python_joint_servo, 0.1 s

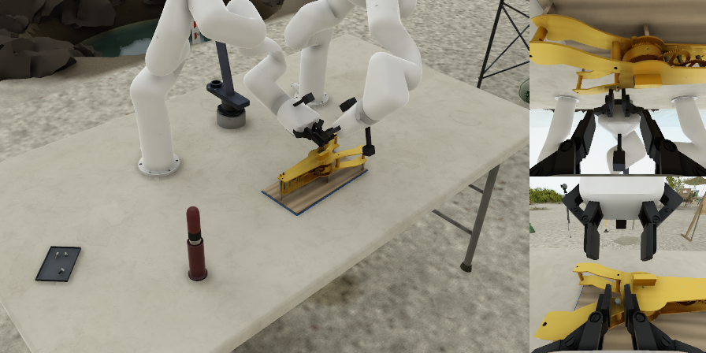R joints 36 26 39 139 -109 84 155, 377 45 106, 97 5 -24, 5 -100 0, 16. L joints 3 40 33 83 3 97 36, 436 45 156, -67 0 -74, 0 -100 0, 60. Camera 1324 -1012 1020, -60 53 -60, 65 76 2
right.servo_j([0.625, 0.452, 0.687, 2.419, -1.908, 1.470, 2.706])
right.gripper.move(0.016)
left.servo_j([0.061, 0.692, 0.580, 1.450, 0.056, 1.701, 0.634])
left.gripper.move(0.060)

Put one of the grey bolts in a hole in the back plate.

right.gripper.move(0.015)
